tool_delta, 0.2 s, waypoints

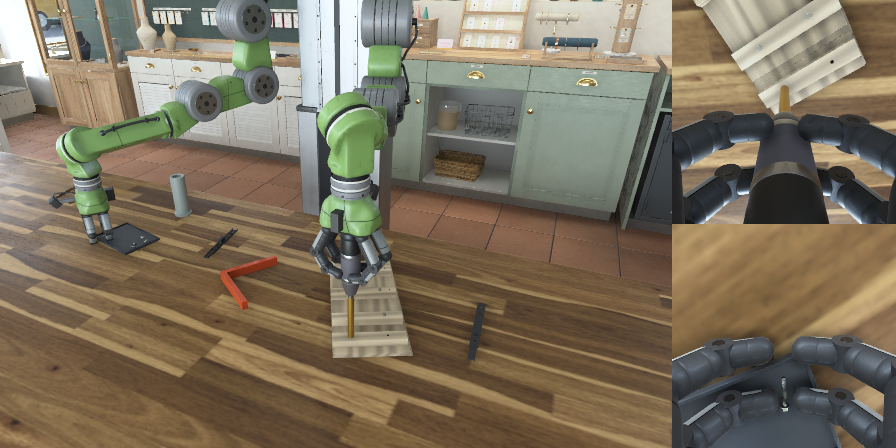R -614 588 1081, -8 99 7, -53 -10 84, 10, tips 18 -13 131, 18 13 130, -18 13 131, -18 -12 130. L 18 440 668, 0 100 -1, 86 -1 -51, 13, tips 18 15 129, 18 -14 130, -18 -12 129, -18 14 130. Base. Camera 589, -1 46 89, 100 1 0

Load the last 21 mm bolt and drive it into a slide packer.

R500500502500500500496t500502500i500498500m500498500r500500501 L500499509500501500487t499495498i500510495m500510494r500488494 B500500500
